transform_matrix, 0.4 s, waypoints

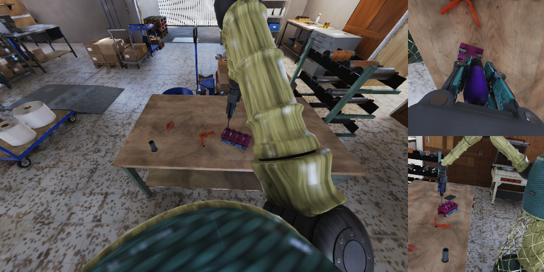R 747 -571 1027, 1 1 -100, 57 -82 0, 29. Base. Head -27 47. Camera 122 -37 1618, 61 -31 -73, -45 -89 0
matrix: 0.819 0.574 0.007 0.747 0.574 -0.819 0.011 -0.571 0.012 -0.005 -1.000 1.027; gripper: 0.029
base: 0.000 0.000 0.000
head: -0.471 0.819

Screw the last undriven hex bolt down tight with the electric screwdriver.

matrix: 0.829 0.560 0.007 0.748 0.560 -0.829 0.011 -0.570 0.012 -0.005 -1.000 1.027; gripper: 0.015
